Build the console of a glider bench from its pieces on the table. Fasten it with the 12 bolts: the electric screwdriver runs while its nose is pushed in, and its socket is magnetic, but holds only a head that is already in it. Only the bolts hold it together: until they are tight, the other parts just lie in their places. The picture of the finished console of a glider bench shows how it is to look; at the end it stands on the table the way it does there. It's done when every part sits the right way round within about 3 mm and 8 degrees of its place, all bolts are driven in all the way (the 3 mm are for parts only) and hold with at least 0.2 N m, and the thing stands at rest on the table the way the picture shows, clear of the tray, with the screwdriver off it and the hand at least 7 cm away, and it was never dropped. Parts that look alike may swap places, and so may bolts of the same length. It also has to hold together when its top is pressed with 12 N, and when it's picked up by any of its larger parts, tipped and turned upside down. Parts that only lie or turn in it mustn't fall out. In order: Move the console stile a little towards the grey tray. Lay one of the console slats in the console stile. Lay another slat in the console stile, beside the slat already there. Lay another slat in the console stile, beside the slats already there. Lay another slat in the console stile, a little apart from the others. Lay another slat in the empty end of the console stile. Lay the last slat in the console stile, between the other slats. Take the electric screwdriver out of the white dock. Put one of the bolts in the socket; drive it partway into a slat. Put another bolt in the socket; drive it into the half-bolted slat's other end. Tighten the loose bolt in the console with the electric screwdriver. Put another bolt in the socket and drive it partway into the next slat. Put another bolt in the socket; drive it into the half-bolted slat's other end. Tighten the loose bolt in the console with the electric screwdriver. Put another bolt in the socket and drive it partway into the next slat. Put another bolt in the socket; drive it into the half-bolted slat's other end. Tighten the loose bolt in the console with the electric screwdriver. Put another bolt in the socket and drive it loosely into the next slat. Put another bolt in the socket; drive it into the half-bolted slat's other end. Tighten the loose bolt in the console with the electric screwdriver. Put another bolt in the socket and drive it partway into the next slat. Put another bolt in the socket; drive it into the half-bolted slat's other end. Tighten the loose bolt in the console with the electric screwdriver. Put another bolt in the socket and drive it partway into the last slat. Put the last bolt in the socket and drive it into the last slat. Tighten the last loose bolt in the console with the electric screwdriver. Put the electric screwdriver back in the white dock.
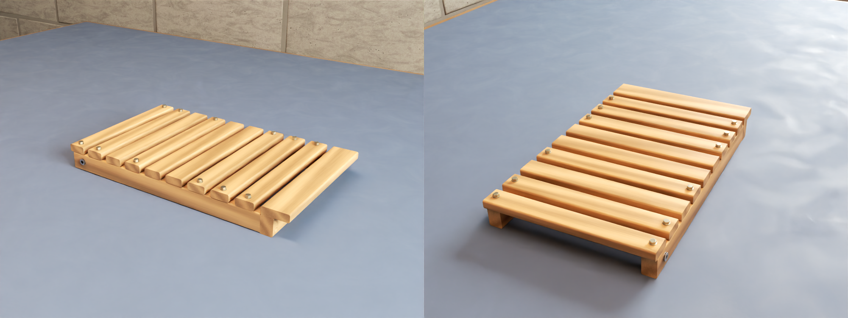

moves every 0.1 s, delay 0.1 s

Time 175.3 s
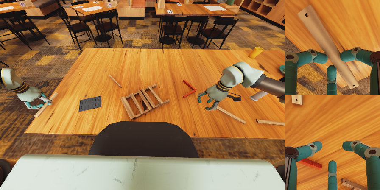C554 R595628328500600500412500452045t500469647i526515647m474515647e637561271 L341636332500600500599500487024t500524633i515490632m485490632e356557265

hold
hold
hold
Li499502499
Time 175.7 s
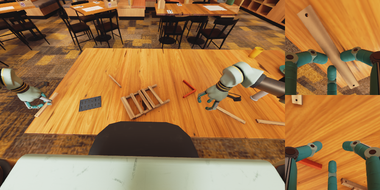C554 R595628328500600500412500452045t500469647i526515647m474515647e637561271 L341637332500600500599500487024t500524633i515490631m486490631e356557265

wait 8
Lm501503499
hold
hold
Li500503499
hold
hold
Li499502499
hold
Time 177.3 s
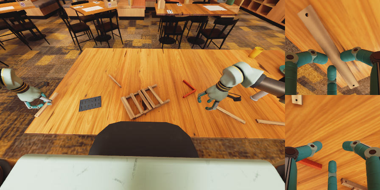C554 R595628328500600500412500452045t500469647i526515647m474515647e637561271 L341637332500600500599500487023t500524633i515490631m486490631e356557265

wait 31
L503498499
L512499498500498500500
L526499498500496500500
L544500499500494500500
L559500499500492500500e500497501
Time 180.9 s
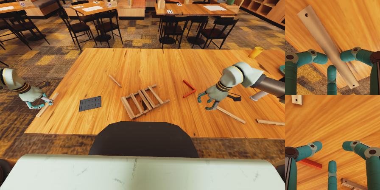C554 R595628328500600500412500452045t500469647i526515647m474515647e637561271 L346637331500600500599500490023t500524633i515490631m486490631e356557264

L568499499500491500500
L571498498500491500500
L572499499500491500500
L572499500500491499500
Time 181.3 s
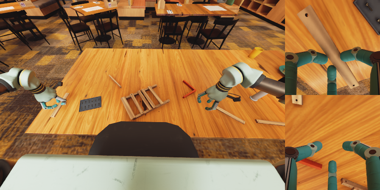C554 R595629328500600500412500452045t500469647i526515647m474515647e636562271 L371638331500600500600500501023t500524633i515490631m486490631e356557265

L572500501500490499500
L572501501500490499500
L572499500500490500500e514505535
L573498499500491500500
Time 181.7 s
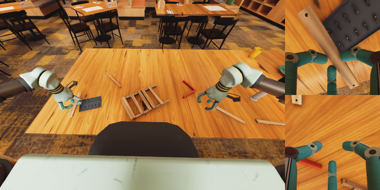C554 R595629328500600500412500452045t500469647i526515647m474515647e636561271 L395638332500600500599500512023t500524633i515490631m486490631e359559274

L572499499500491500500
L572500499500491499500
L573501501500490499500
L574500501500490499500
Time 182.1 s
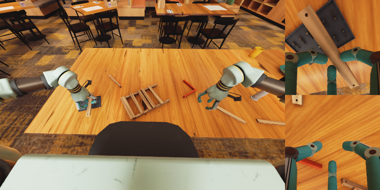C554 R595628328500600500412500452045t500469647i526515647m474515647e636561271 L416637332500600500598500521023t500524633i515490631m486490631e367561288

L573500501500490500500
L571499500500491500500
L569499499500491500500
L569500497500491499500
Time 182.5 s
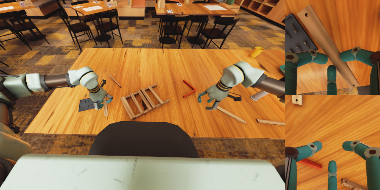C554 R595628328500600500412500452045t500469647i526515647m474515647e636561271 L443637333500600500594500533023t500524633i514490631m486490631e380565304

L570501498500491499500
L570502500500491499500
L566502501500491500500
L558502500500492500500
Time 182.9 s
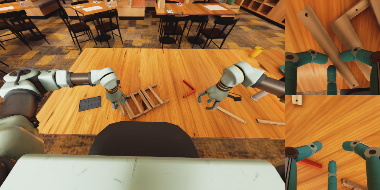C554 R595628327500600500412500452045t500469647i526515647m474515647e636561271 L466638333500600499590500543023t500524633i514490631m486490631e398570317

L543501500501494500500
L527500499
L513499499
hold
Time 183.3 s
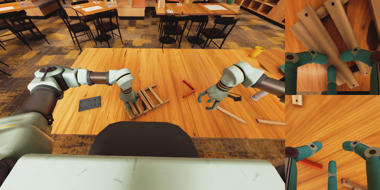C554 R594628327500600500412499452045t500469647i526515647m474515647e636561271 L477639333500600500588500547023t500524633i514490631m486490631e409572321

hold
hold
hold
hold
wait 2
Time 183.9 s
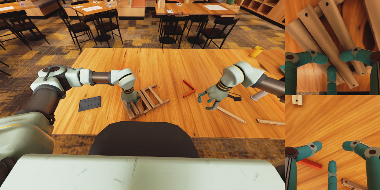C554 R595628327500600500412500452045t500469647i526515647m474515647e636561271 L478639333500600500588500547023t500524633i514490631m486490631e409572322

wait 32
L500501498
L500504497501500500500
L500507497
L499507498
L499505498
